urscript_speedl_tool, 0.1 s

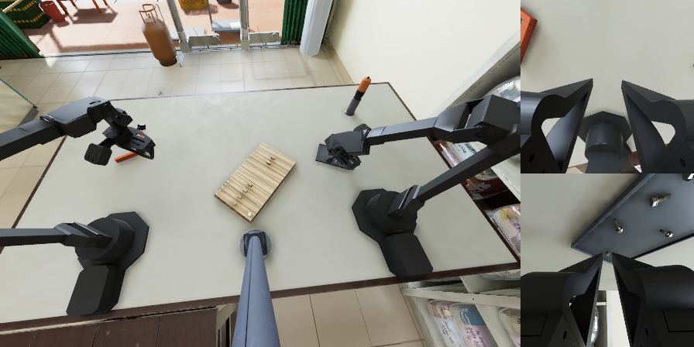R 347 615 430, 51 81 28, -48 0 88, 11. L -385 502 360, 0 100 1, 92 1 -40, 34. Head -6 60. Camera 652, 0 87 50, 100 0 0

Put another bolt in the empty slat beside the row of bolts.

speedl(in_tool([-0.022, 0.005, 0.039, 0.05, -0.01, 0.07]), a=5) # right
rq_move(212) # right
speedl(in_tool([0.000, 0.000, 0.000, 0.00, 0.00, 0.00]), a=5) # left
rq_move(126) # left
set_head([0.00, 0.00])
